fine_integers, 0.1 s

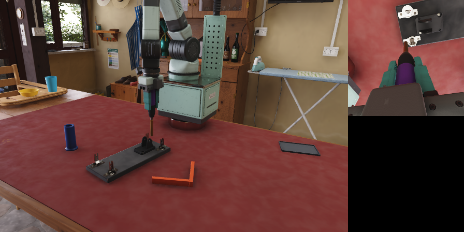R 312 -6 936, 0 1 -100, 99 -16 0, 30. Camera 1125 572 1240, -82 -47 -33, -51 86 2
31197,-600,93612,-23887,-20347,-88,2983

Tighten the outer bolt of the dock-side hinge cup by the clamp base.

31241,-381,94213,-23839,-20391,-90,43
